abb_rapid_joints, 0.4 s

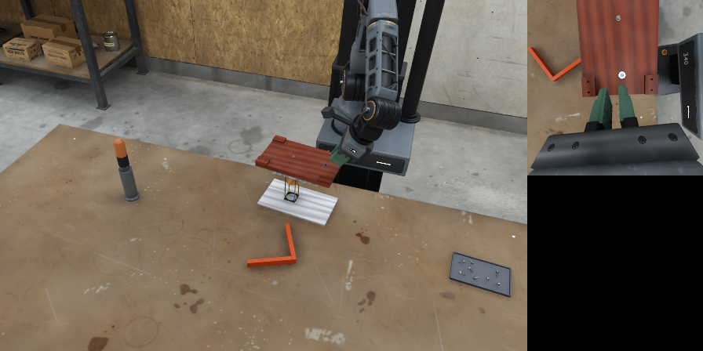R joints -14 10 118 -28 68 116, 408 3 223, -9 -47 -88, -99 -1 10, 14. Torso joints 460. Base. Camera 1387 123 979, -72 -24 -65, -32 95 0
MoveAbsJ [-14.0,9.5,118.2,-28.0,67.6,116.5], vmax, fine, tool0;
g_MoveTo 14.0;
Set_torso [459.6];
Set_base [0.0,0.0,0.0];

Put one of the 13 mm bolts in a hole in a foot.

MoveAbsJ [-21.4,19.2,106.6,-17.4,67.4,113.7], vmax, fine, tool0;
Set_base [0.1,0.0,0.0];
